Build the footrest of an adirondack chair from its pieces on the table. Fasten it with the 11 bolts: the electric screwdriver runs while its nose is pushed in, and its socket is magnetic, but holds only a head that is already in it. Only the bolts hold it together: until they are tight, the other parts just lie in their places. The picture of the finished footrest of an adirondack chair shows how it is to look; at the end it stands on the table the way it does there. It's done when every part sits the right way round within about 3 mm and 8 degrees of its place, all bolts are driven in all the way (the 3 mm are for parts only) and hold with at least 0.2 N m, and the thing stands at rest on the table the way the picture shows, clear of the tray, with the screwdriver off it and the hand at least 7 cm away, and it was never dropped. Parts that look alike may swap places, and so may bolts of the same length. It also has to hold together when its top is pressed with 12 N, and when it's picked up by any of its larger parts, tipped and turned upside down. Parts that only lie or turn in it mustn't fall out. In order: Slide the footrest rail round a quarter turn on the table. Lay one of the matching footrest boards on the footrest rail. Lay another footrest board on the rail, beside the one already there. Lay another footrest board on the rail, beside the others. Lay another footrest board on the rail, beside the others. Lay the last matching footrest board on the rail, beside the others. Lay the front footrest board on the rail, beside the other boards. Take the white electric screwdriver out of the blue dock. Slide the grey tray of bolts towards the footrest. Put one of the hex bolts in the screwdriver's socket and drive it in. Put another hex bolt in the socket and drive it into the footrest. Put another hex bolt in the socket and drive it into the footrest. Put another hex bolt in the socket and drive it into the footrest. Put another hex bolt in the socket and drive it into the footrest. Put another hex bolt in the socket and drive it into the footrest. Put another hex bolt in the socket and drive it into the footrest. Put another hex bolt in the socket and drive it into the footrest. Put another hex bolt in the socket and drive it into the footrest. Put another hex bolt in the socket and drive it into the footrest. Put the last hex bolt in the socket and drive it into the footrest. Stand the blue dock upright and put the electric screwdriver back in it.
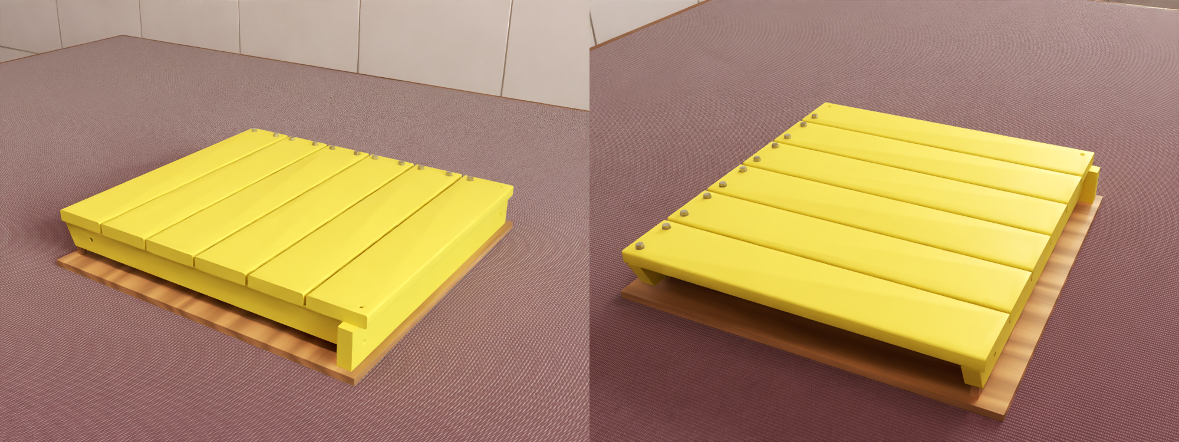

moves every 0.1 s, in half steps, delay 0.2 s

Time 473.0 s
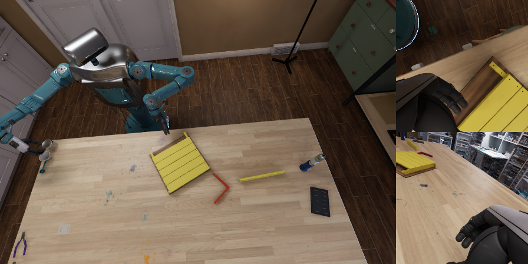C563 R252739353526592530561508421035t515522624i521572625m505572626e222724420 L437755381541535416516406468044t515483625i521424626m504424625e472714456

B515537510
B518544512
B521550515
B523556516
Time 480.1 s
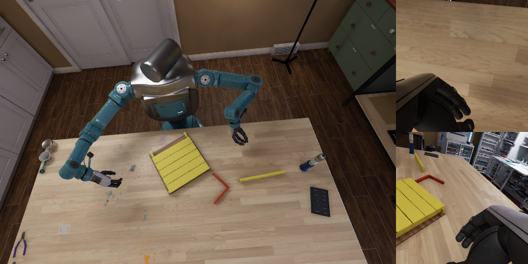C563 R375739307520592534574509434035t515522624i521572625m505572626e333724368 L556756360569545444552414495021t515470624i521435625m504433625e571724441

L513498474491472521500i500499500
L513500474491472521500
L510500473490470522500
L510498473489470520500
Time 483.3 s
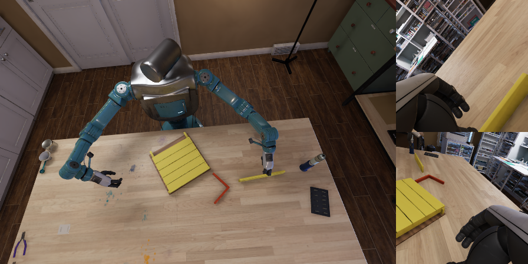C563 R375739307520592534574509434035t515522624i521572625m505572626e333724368 L578757319506600494490507599028t515475625i521432626m504432625e555738409

L507538489497488506500
L505540493498494504500
L502534496
L501524497
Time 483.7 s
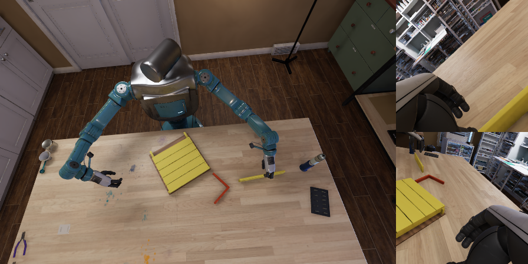C563 R375739307520592534574509434035t515522624i521572625m505572626e333724368 L579764317502600492483508598028t515475625i521432626m504432625e553741408

L500514500
hold
hold
hold
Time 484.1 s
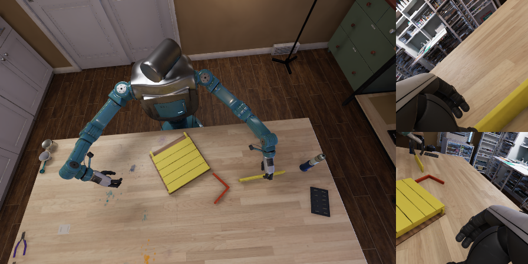C563 R375739307520592534574509434035t515522624i521572625m505572626e333724368 L579767317501600492483508598028t515475625i521432626m504432625e553742409

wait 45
L500502500
L501506497
L500512496
L499522494
L499530494
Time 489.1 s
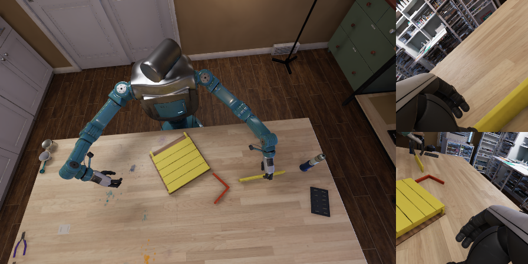C563 R375739307520592534574509434035t515522624i521572625m505572626e333724368 L579768316501600492483508598028t515475625i521432626m504432625e553742409

L499536494
L500536496
L501532497
L501526497
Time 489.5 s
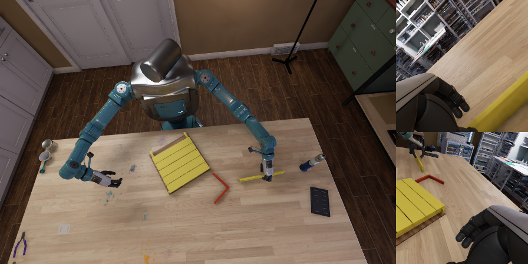C563 R375739307520592534574509434035t515522624i521572625m505572626e333724368 L579774315501600492483508598028t515475625i521432626m504432625e551744408

L499518498
L500510500
hold
L500502500
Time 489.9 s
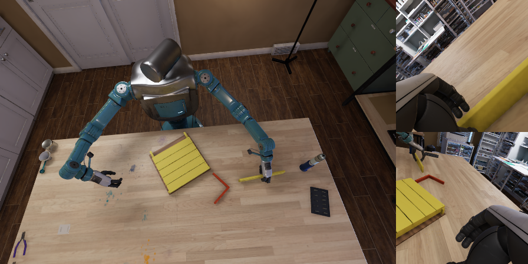C563 R375739307520592534574509434035t515522624i521572625m505572626e333724368 L579779315501600492483508598028t515475625i521432626m504432625e550746408

Lt500496500i500503500m500503500
Lt500494500i500506500m500505500
Lt500494500m500505500
Lt500495500i500506500m500505500
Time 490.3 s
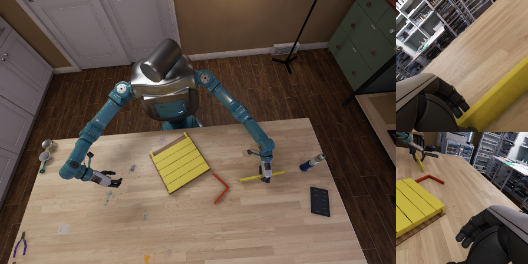C563 R375739307520592534574509434035t515522624i521572625m505572626e333724368 L579780315502600492483508598022t515471625i521435626m504434625e550746408

Lt500495500i500506500m500505500
Lt500495500i500506500m500505500
Lt500495500i500506500m500505500
Lt500499500i500502500m500505500
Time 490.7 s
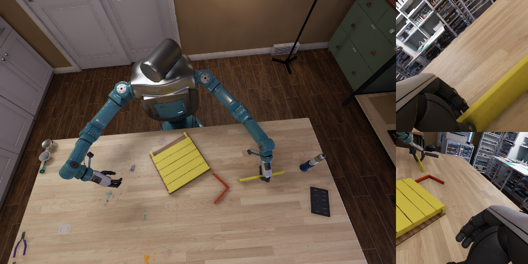C563 R375739307520592534574509434035t515522624i521572625m505572626e333724368 L579780315502600492483508598009t515466625i521442626m504441625e550746408

Lt500497499i500503499m500501500
Lt501489497i499506498m500501499
Lt502482494i499510496m500503498
Lt502479492i499513495m501506497
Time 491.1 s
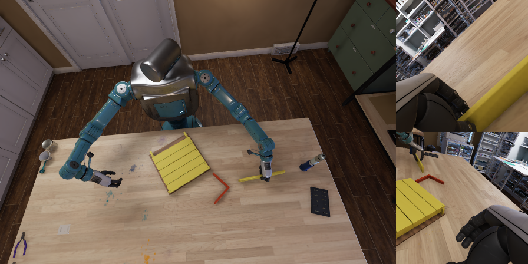C563 R375739307520592534574509434035t515522624i521572625m505572626e333724368 L579780315502600492483508598007t515465625i521444626m504443626e550746408

hold
hold
Li499514494
hold
hold
Li499513495
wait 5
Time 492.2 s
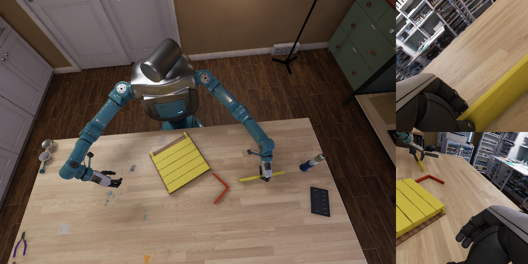C563 R375739307520592534574509434035t515522624i521572625m505572626e333724368 L579780315502600492483508598005t515464624i521444626m505443625e550746408

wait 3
L500496500
Rt500501500i500499500m499499500 L500490500
R503500501499500498500t500502500 L500476500
R507498500500500496500t500507499i500496499m500497499 L500462500
R512492500499500489500t501513497i500492498m500495498 L496448500
R521488500497500483500t501518495i500488497m500493498 L491438500499500503500
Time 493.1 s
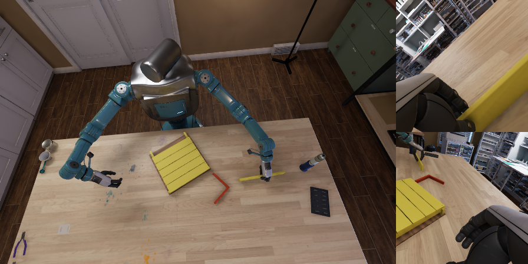C563 R376739307521592534574508433033t515523624i521572625m504571626e333724368 L579777315501600492483508598005t515464624i522444626m505443625e551744408

R529486502496500477500t501514496i500491498 L480436502495502507500
R535484501498500471500t501508498m500496499 L467438503492506509500
R538482499497500467500t499486504i500508503m500504502 L451448503487510514500
R540482498496500465500 L439452502484512521500t502482493
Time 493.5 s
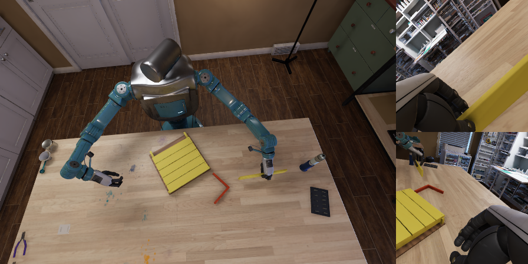C563 R381736307533589532575497433006t516541620i521560623m504564624e333727369 L576764315498599489484510598005t515464624i522444626m505443625e553742408

R541480500494500465500 L429456501480514525500
R544480500494500465500 L421458503478514526500
R544482500495500464500 L417460504478516526500m500506497
R546482499496500465500 L417460504478516526500
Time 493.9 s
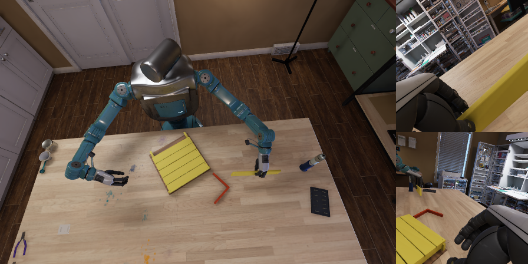C563 R392731307556577529570474434027t515526624i521568626m504568626e335733370 L559753315480595476491523597005t515464624i521444626m505443625e552746411

R545480498496500465500 L419460503476516527500
R543480499495500464500 L419460503476516527500
R543480499495500464500 L418460501478516526500
R546482499496500465500 L419458500478514526500
